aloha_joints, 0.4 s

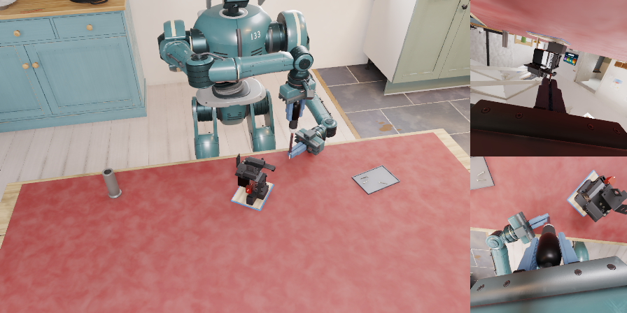R joints 101 -11 -87 80 -80 92 -107, 355 150 267, 0 0 -100, 34 -94 0, 34. L joints -24 16 9 111 105 -62 91, 350 158 85, 50 -86 -7, 86 50 0, 3. Torso joints 389. Base. Camera 1342 -214 1029, -73 12 -68, 17 99 -1
[-0.422, 0.285, 0.160, 1.940, 1.824, -1.088, 1.584, 0.03, 1.756, -0.195, -1.524, 1.403, -1.398, 1.612, -1.876, 0.31, 0.389, 0.000, 0.000, 0.000]

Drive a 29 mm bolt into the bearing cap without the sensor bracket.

[-0.410, 0.254, 0.167, 1.897, 1.886, -1.119, 1.516, 0.05, 1.748, -0.193, -1.532, 1.408, -1.404, 1.605, -1.875, 0.00, 0.389, 0.000, 0.000, 0.000]
